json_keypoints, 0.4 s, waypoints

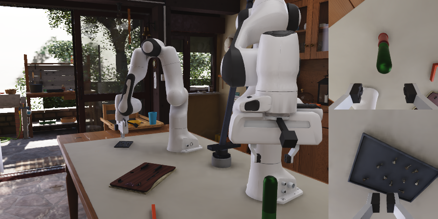R 331 -641 57, 0 0 -100, 9 100 0, 9. L 367 681 285, 1 0 -100, 87 -50 1, 58. Camera 863 1145 487, -42 -90 -14, -90 43 -1
{"right": {"points": [330.7, -640.8, 176.6, 329.7, -655.8, 56.7, 332.4, -626.8, 56.5]}, "left": {"points": [366.1, 681.3, 405.0, 400.4, 661.4, 285.3, 333.1, 700.3, 284.8]}}

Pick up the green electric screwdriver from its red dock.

{"right": {"points": [330.1, -647.3, 170.4, 335.7, -661.6, 50.4, 325.4, -633.8, 50.3]}, "left": {"points": [366.1, 681.3, 405.1, 400.4, 661.4, 285.4, 333.1, 700.3, 284.8]}}
